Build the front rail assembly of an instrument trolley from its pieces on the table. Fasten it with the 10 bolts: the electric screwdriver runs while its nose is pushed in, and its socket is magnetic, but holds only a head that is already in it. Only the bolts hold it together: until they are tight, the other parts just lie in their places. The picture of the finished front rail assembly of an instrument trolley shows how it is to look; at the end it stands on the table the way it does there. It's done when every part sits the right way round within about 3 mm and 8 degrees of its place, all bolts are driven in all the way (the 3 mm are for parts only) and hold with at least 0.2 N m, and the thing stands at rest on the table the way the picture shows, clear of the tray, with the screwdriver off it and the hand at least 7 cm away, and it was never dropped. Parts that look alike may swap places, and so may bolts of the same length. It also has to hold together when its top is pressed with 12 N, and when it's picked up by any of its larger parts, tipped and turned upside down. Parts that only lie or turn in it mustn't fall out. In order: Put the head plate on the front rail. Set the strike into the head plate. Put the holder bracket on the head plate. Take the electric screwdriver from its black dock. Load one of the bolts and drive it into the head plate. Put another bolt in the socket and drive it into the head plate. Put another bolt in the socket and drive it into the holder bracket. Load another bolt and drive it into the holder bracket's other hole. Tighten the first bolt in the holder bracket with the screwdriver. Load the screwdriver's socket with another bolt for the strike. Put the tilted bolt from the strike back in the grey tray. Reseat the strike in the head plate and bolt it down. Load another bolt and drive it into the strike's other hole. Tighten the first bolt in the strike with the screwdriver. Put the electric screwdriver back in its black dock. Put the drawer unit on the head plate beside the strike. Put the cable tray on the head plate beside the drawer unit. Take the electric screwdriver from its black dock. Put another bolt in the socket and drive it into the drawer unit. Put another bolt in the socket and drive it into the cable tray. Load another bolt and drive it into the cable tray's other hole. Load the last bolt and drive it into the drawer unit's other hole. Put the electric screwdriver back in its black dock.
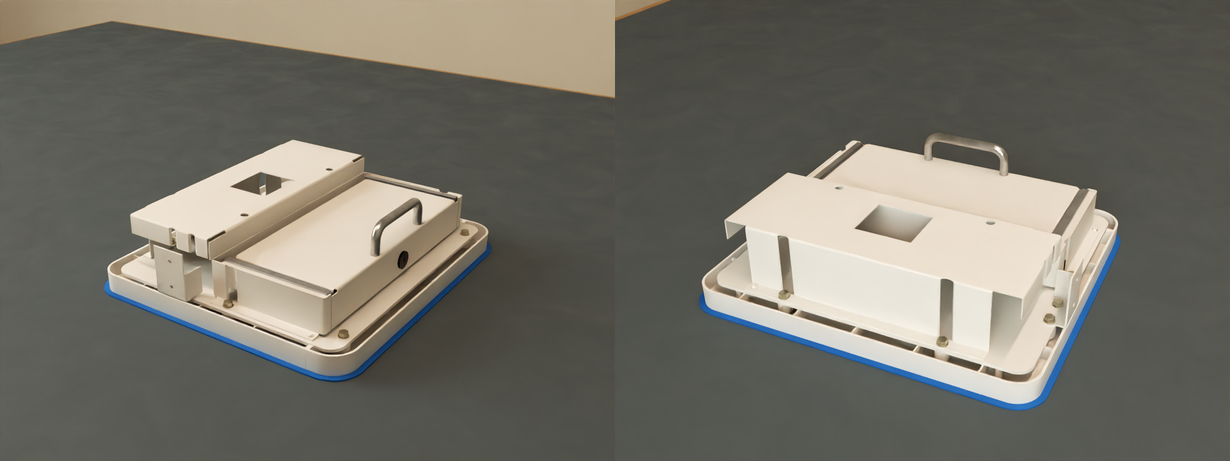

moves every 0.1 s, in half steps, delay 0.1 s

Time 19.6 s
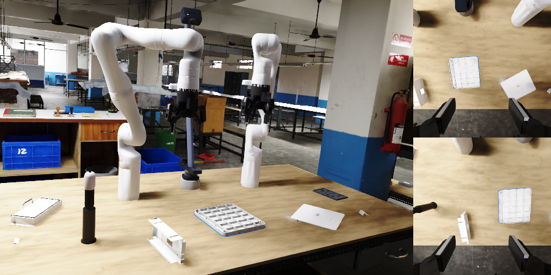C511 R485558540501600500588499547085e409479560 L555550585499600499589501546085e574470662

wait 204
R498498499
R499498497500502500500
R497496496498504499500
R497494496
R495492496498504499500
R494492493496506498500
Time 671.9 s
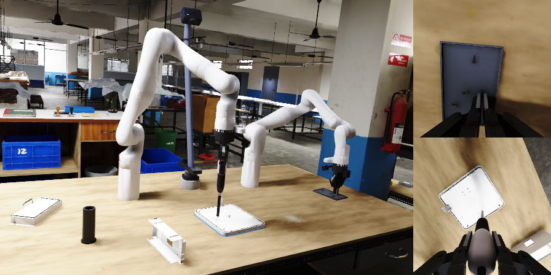C511 R521592551502600499497499400034e454477576 L682642664499600499579502561003e650523726

L500502500500500500500
hold
hold
hold
hold
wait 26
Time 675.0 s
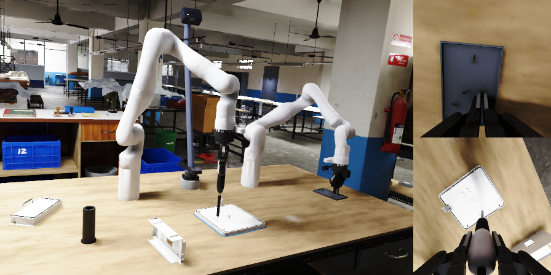C511 R521592551501600499497499400034e454477576 L682642664499600498579502561003e649518722

hold
hold
hold
hold
R501498498502500501500
R501498494504500500500
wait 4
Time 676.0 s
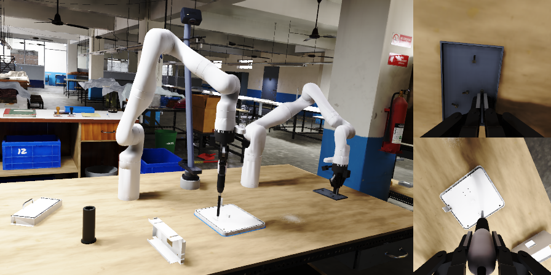C511 R521592550502600501497501400034e454477575 L682642664499600498579502561003e649518722

hold
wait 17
R500502500
R500506500
R500508500
R500506500
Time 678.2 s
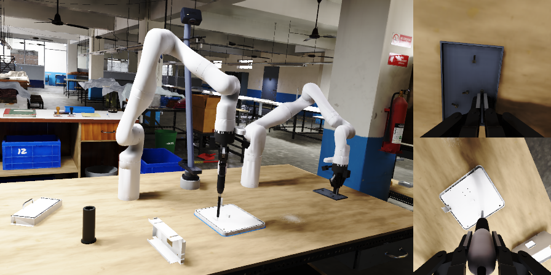C511 R521593550502600501497501400034e455477574 L682642664499600498579502561003e649518722

R500504500
R500504500
R500504500
R500504500
R500502500
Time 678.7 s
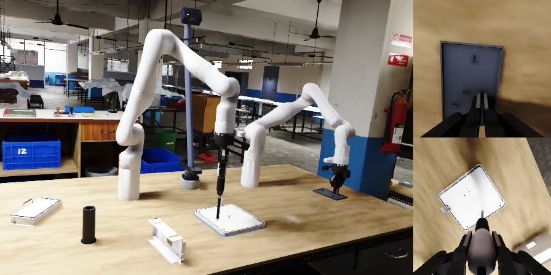C511 R521595550502600501497501400034e455478574 L682642664499600498579502561003e649518722

hold
R500500500
hold
hold
hold
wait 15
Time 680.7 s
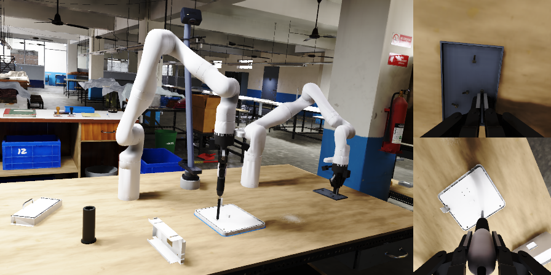C511 R521595550502600501497501400034e455478574 L682642664499600498579502561003e649518722

hold
R500504500
R500508500
R500512500
R500512500
R500512500
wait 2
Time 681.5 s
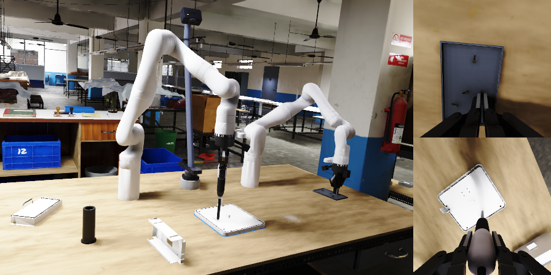C511 R522596550502600501497501400034e456478574 L682642664499600498579502561003e649518722

R497508501
hold
hold
hold
hold
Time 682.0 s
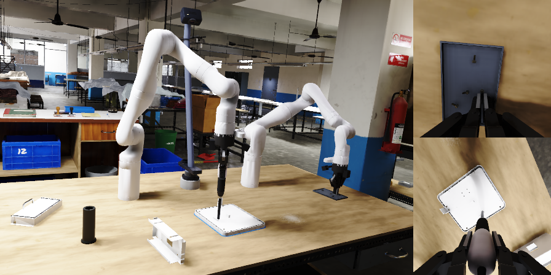C511 R522596550502600500497500400034e455478574 L682642664499600498579502561003e649518722

hold
hold
hold
hold
hold
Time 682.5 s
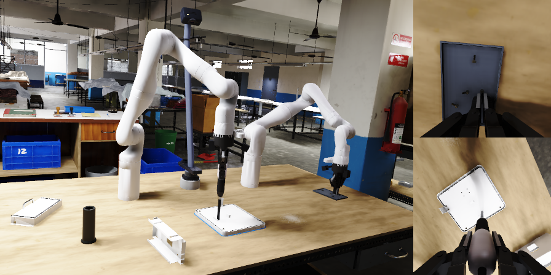C511 R522596550503600500497500400034e455478574 L682642664499600498579502561003e649518722

hold
hold
hold
L499480502
L499452502
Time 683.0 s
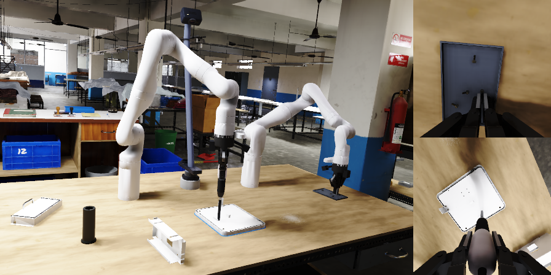C511 R522597550503600500497500400034e455478574 L682642664499600498579502561003e649518722

L502422501e469466510
L496408494501498503500e473480520
L479416479501494512500
L457438455501490521500e515510487
L435466436501484529500e539526470
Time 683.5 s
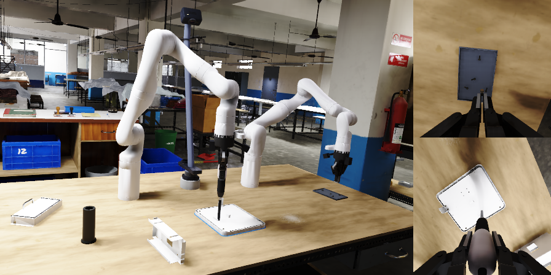C511 R522597550502600500497500400034e455478574 L681625663498600498578502562003e643512724

L423488428504482533500
L418500426507482537500
L415504428507482537500
L415504431507480537500
L415502431509482537500e545540444
